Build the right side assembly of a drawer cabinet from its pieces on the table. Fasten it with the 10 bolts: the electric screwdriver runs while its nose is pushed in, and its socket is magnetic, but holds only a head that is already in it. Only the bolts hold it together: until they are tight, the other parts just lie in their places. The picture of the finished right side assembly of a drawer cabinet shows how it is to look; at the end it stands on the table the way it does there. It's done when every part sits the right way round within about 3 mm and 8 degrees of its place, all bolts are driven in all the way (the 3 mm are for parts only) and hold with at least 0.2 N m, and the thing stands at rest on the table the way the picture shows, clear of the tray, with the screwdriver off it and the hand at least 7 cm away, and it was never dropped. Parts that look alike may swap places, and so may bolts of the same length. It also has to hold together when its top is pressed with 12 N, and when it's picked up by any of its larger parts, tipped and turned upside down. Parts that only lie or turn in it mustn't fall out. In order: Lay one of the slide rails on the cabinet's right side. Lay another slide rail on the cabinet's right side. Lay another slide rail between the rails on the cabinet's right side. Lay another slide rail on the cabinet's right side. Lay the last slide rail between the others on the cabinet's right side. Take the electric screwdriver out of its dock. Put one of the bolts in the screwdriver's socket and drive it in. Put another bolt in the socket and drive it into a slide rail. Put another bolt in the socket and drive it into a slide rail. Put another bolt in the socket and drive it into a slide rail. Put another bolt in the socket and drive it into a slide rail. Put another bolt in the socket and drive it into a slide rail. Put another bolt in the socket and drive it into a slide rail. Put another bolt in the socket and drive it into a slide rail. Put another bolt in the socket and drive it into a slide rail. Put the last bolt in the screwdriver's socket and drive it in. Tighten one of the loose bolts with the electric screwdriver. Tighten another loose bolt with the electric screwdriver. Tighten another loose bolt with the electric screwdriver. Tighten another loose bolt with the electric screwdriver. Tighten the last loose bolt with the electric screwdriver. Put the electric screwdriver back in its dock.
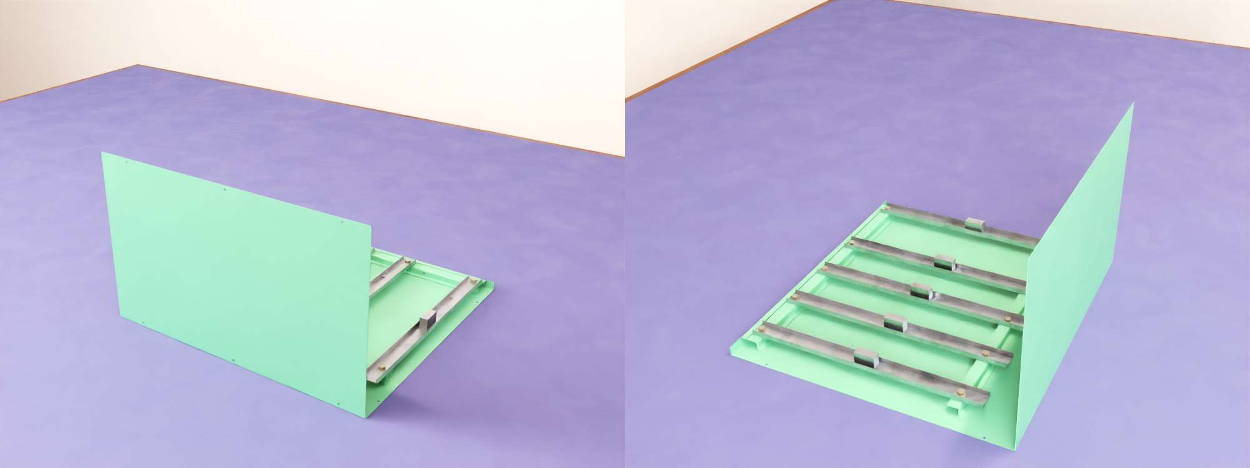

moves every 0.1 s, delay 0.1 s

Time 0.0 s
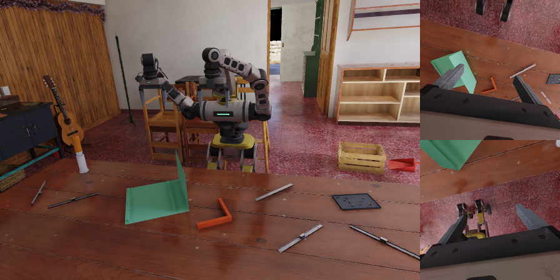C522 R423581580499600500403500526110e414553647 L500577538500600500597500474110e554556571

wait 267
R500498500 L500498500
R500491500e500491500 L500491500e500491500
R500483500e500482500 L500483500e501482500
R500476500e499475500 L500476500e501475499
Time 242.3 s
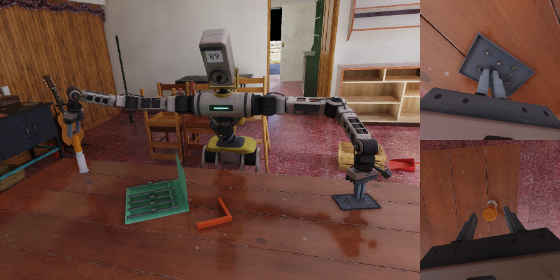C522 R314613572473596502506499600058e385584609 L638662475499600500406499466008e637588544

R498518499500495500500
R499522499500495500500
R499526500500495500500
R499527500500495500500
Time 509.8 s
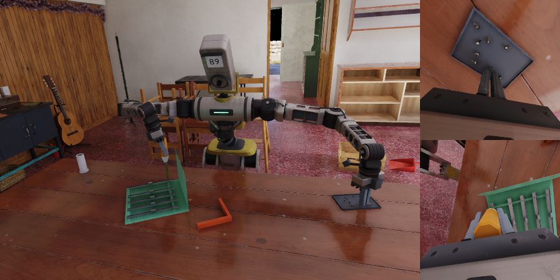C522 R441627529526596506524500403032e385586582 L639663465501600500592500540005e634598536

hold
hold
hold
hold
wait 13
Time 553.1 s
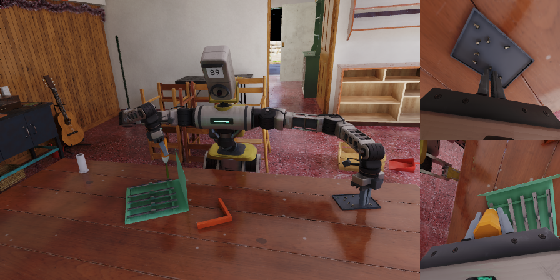C522 R442627529526596506524500403032e385597579 L639663465501600500592500540005e634607537

Re499489504 Le500487499
Re499487505 Le499484499
Re499488504 Le499485499
Re499487504 Le499485499
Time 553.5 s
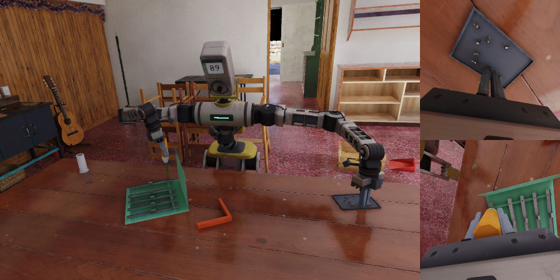C522 R442627528526596506524499403032e385593581 L639663465501600500592499540005e634602537

Re499487503 Le499486498
Re499488503 Le499487498
R500499500
R500498500e500493502 L500499500e499493499
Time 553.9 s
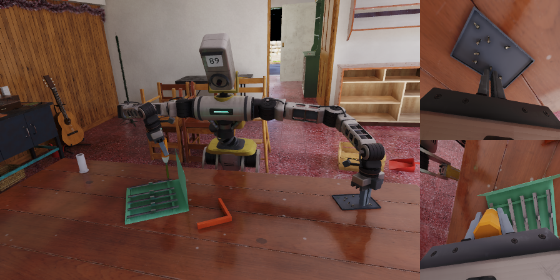C522 R442627529526596506525500403032e385588582 L639663465501600500592499540005e634596536

L500499500
hold
hold
hold
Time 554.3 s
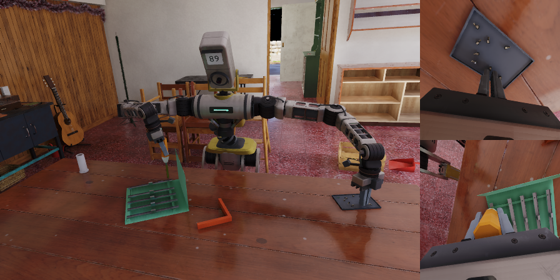C522 R442627529526596506525500403032e385586582 L639663465501600500592499540005e633594536

hold
hold
hold
hold
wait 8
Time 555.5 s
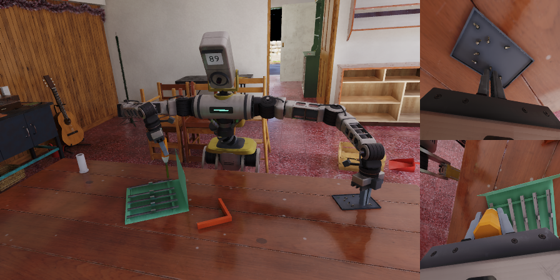C522 R442627529526596506525500403032e385586582 L639663465501600500592500540005e633594536

hold
hold
hold
hold
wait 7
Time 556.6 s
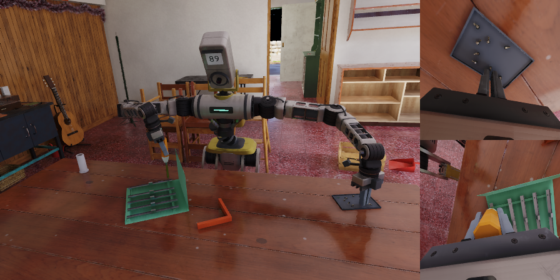C522 R442627529526596506524500403032e385586582 L639663465501600500592500540005e633594536

hold
hold
hold
hold
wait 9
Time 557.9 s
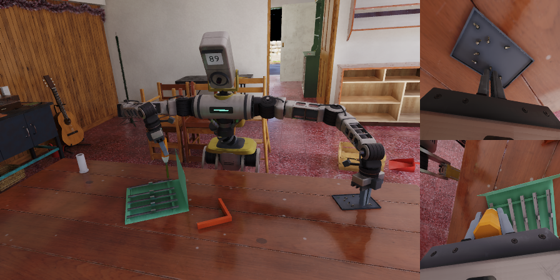C522 R442627529526596506524500403032e385586582 L639663465501600500592500540005e633594536

hold
hold
hold
hold
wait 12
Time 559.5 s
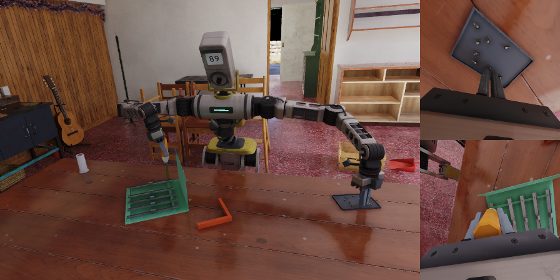C522 R442627529526596506524500403032e385586582 L639663465501600500592500540005e633594536

hold
hold
hold
hold
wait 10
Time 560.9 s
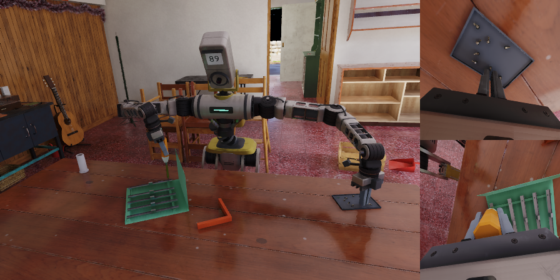C522 R442627529526596506524500403032e385586582 L639663465501600500592500540005e633594536

hold
hold
hold
hold
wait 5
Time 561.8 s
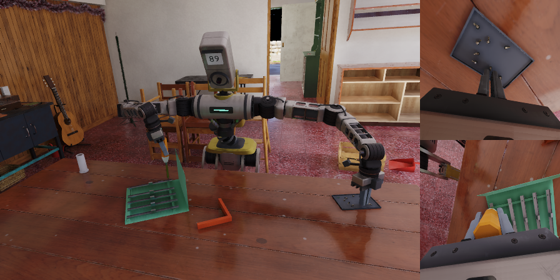C522 R442627529526596506524500403032e385586582 L639663465501600500592500540005e633594536

hold
hold
hold
hold
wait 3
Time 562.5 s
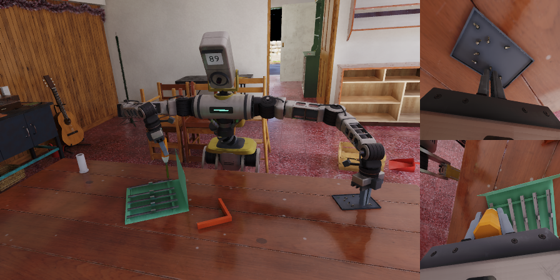C522 R442627529526596506524500403032e385586582 L639663465501600500592500540005e633594536

hold
hold
hold
hold
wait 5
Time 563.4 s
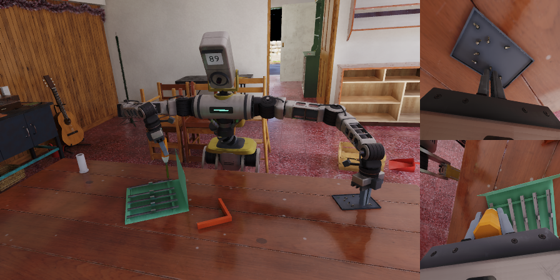C522 R442627529526596506524500403032e385586582 L639663465501600500592500540005e633594536

hold
hold
hold
hold
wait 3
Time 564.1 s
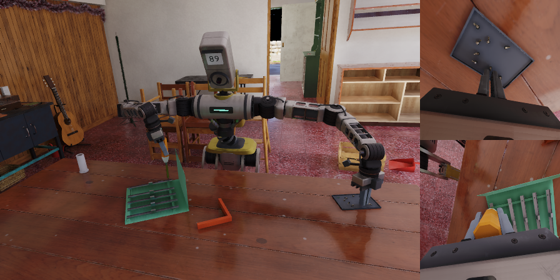C522 R442627529526596506524500403032e385586582 L639663465501600500592500540005e633594536

hold
hold
hold
hold
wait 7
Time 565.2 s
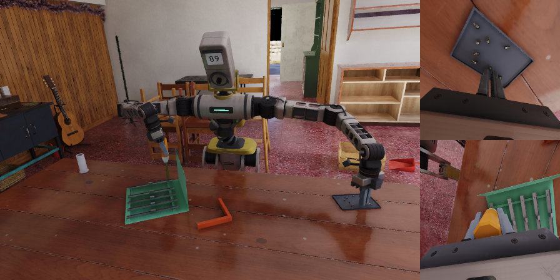C522 R442627529526596506524500403032e385586582 L639663465501600500592500540005e633594536

hold
hold
hold
hold
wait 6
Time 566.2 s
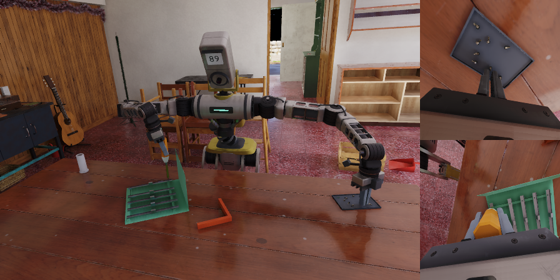C522 R442627529526596506524500403032e385586582 L639663465501600500592500540005e633594536

hold
hold
hold
hold
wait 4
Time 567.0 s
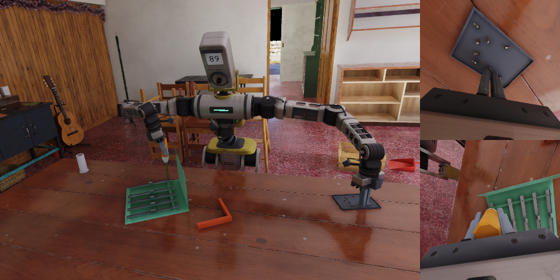C522 R442627529526596506524500403032e385586582 L639663465501600500592500540005e633594536

hold
hold
hold
hold
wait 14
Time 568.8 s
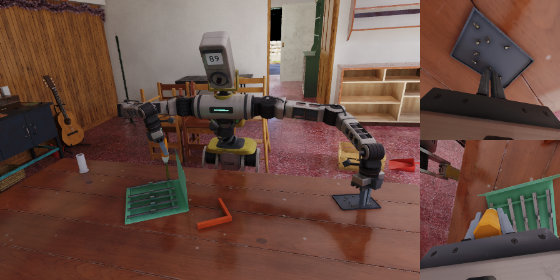C522 R442627529526596506524500403032e385586582 L639663465501600500592500540005e633594536

hold
hold
hold
R498502501
R497505502
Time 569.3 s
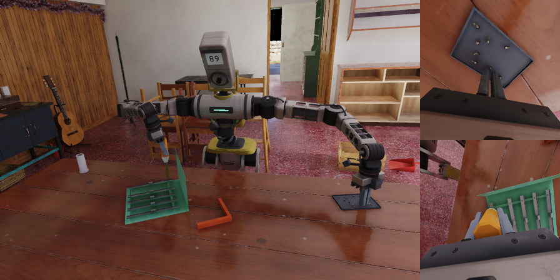C522 R441627529526596506524500403032e385586583 L639663465501600500592500540005e633594536

R498506501
R499505500
hold
R500500500
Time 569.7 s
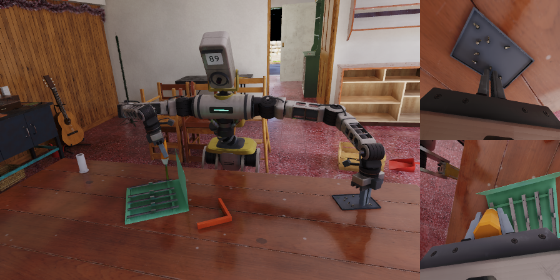C522 R441630529526596506525500403032e384587583 L639663465501600500592500540005e633594536

R501499499
R501499498
R501499497
R501499497
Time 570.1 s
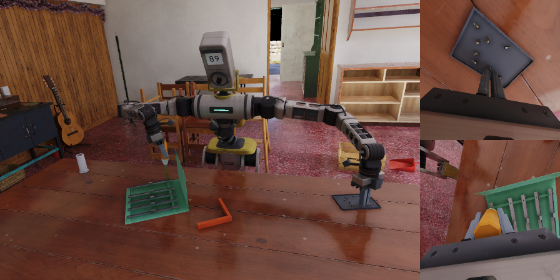C522 R441630528526596506524500403032e385587583 L639663465501600500592500540005e633594536

R501499497
R500499497
R500499498
R500499500
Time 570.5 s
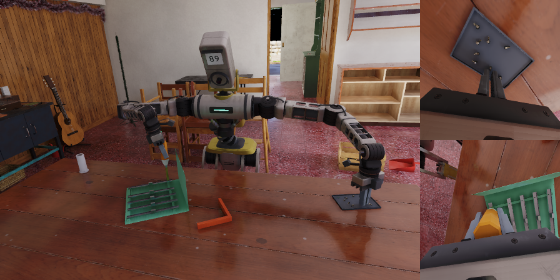C522 R441630527526596506525500403032e385587581 L639663465501600500592499540005e633594536

R500498502
R500496503
R500493504
R501492504
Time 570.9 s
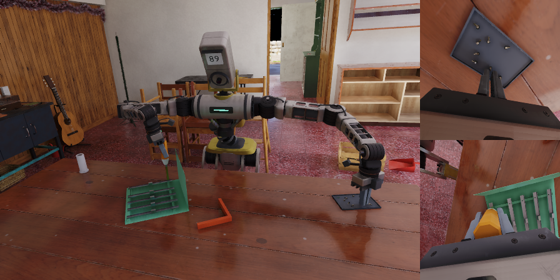C522 R441629528526596506524500403032e385587582 L639663465501600500592500540005e633594536

R501494502
R501496500
hold
hold
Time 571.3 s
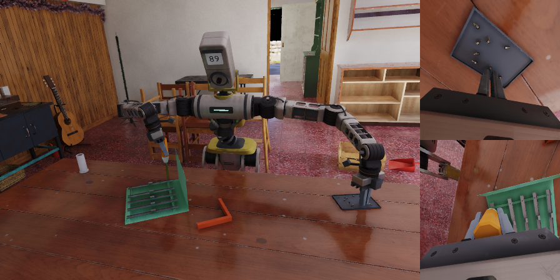C522 R442627529526596506525500403032e385587582 L639663465501600500592500540005e633594536

hold
hold
hold
hold
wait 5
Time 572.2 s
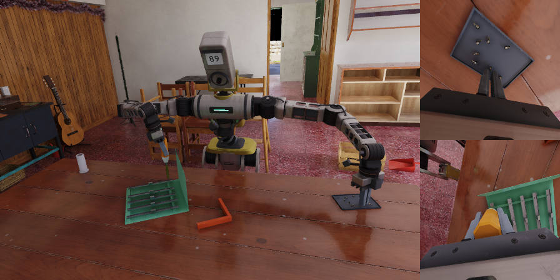C522 R442627529526596506525500403032e385587582 L639663465501600500592500540005e633594536

hold
hold
hold
hold
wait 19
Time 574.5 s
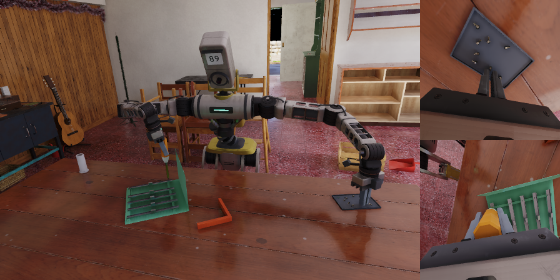C522 R442627529526596506524500403032e385587582 L639663465501600500592500540005e633594536

hold
hold
hold
hold
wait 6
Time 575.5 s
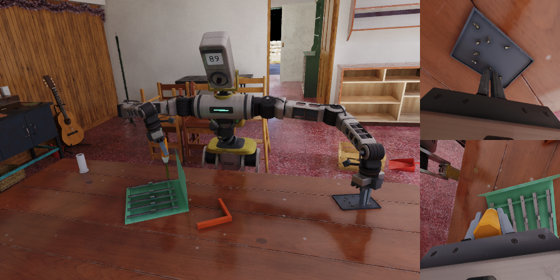C522 R442627529526596506524500403032e385587582 L639663465501600500592500540005e633594536

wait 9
R499501500
R498502500
R498502500
R499501500
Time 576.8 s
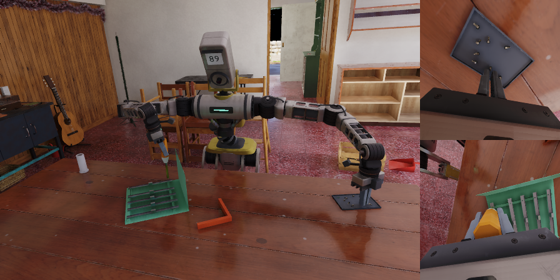C522 R441628529526596506524500403032e385587583 L639663465501600500592500540005e633594536

hold
hold
hold
hold
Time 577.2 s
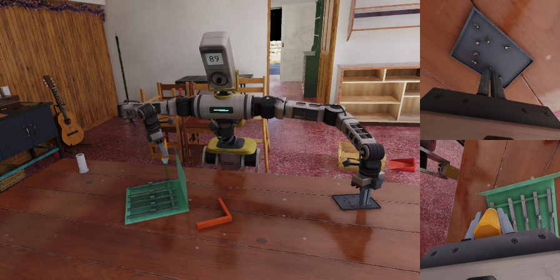C522 R441628529526596506524500403032e385587583 L639663465501600500592500540005e633594536

Re500505499
hold
hold
hold
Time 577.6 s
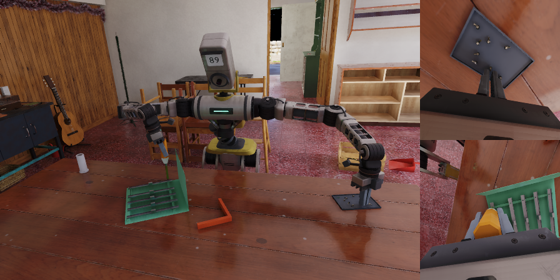C522 R441628529526596506524500403032e385588582 L639663465501600500592500540005e634595536

hold
R500500500
hold
hold
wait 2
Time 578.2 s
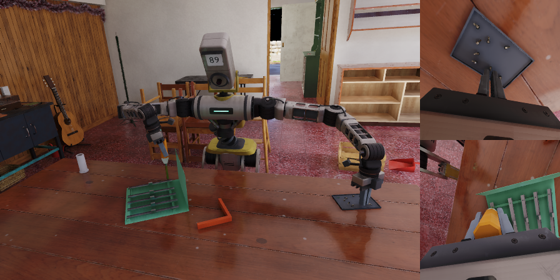C522 R441628528526596506524500403032e385588582 L639663465501600500592500540005e634595536

R500500500
R500501500
R500501500
hold
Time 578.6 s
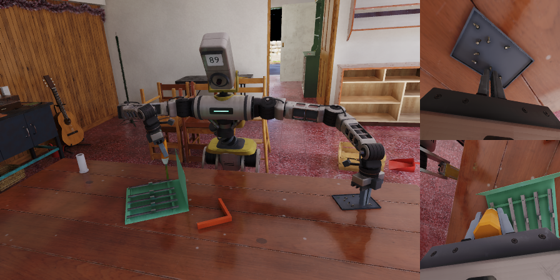C522 R441629528526596506524500403032e385588582 L639663465501600500592500540005e634595536

R500501500
hold
R500500500
R500500499
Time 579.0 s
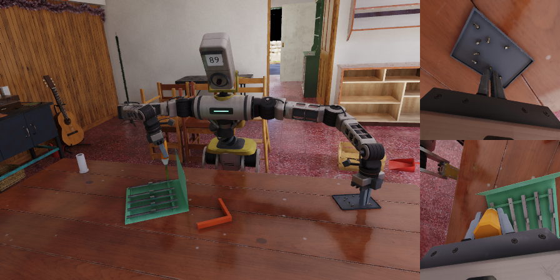C522 R441630528526596506525500403032e385589583 L639663465501600500592500540005e634595536

R500501499
hold
R500500500
R500500500
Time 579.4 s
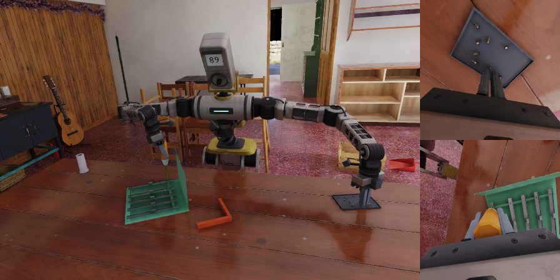C522 R441630528526596506525500403032e385589582 L639663465501600500592500540005e634595536

R499501500
hold
R500500500
R500500500
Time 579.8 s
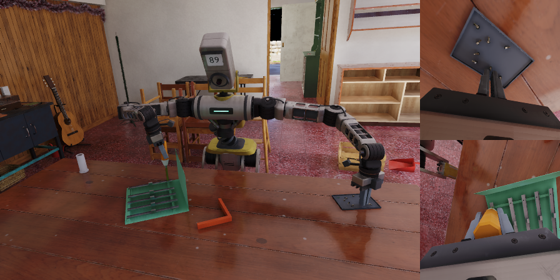C522 R441631528526596506525500403032e385589583 L639663465501600500592500540005e634595536

R500500500
R500500500
R500501500
hold
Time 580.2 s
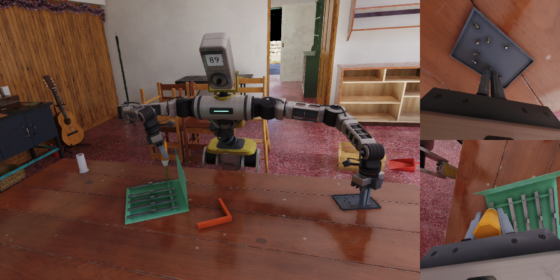C522 R441631528526596506524500403032e385589583 L639663465501600500592500540005e634595536

R500499500
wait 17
R500499501
hold
R499500501
hold
hold
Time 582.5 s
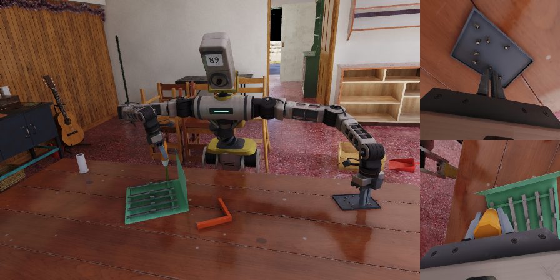C522 R441631528526596506525499403032e385589583 L639663465501600500592500540005e634595536

hold
hold
Re500505498
hold
hold
